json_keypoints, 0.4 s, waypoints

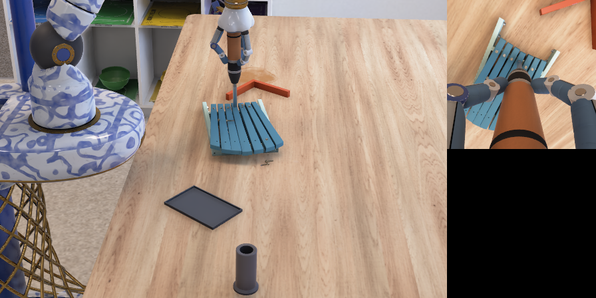R 423 338 176, 0 8 -100, 99 16 1, 29, tips 0 -27 145, 19 10 143, -17 9 142. Base. Camera 531 -1468 903, -7 87 -48, 100 8 0
{"arm": {"points": [423.6, 328.7, 295.5, 399.2, 334.5, 175.6, 447.7, 342.2, 176.2], "thumb": [0.0, -26.6, 144.5], "index": [19.3, 9.7, 143.1], "middle": [-17.2, 9.1, 142.3]}, "base": [0.0, 0.0, 0.000]}

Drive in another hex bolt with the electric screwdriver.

{"arm": {"points": [423.5, 330.3, 295.0, 406.7, 337.5, 175.2, 440.4, 342.8, 175.7], "thumb": [0.0, -9.4, 136.4], "index": [2.3, -2.7, 132.7], "middle": [-0.7, -0.4, 132.7]}}
